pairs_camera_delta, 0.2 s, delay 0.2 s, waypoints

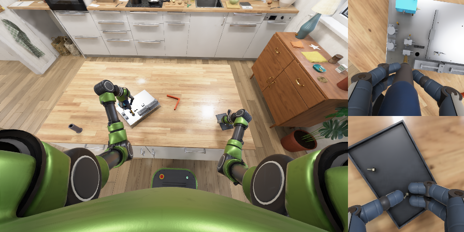R 425 67 964, 23 32 92, 96 10 -28, 7, tips 0 -13 129, 12 12 130, -12 12 131. L -326 -77 834, -3 50 87, 69 -61 38, 18, tips 0 17 144, 12 -17 146, -12 -20 146. Base. Camera 876, 0 -50 -87

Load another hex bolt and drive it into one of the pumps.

R: position x=+0 y=+1 z=+2 rotation rx=+0.1 ry=-0.1 rz=-0.3 grip=-1 thumb thumb_x=+0 thumb_y=+2 thumb_z=+0 index index_x=+0 index_y=-2 index_z=+0 middle middle_x=+0 middle_y=-2 middle_z=-1 | L: position x=+0 y=+4 z=+7 rotation rx=-0.2 ry=+0.4 rz=+0.3 grip=-15 thumb thumb_x=+0 thumb_y=-27 thumb_z=-14 index index_x=+0 index_y=+22 index_z=-10 middle middle_x=+0 middle_y=+28 middle_z=-13 | base forward=+0 left=+1 turn_left=+0.0
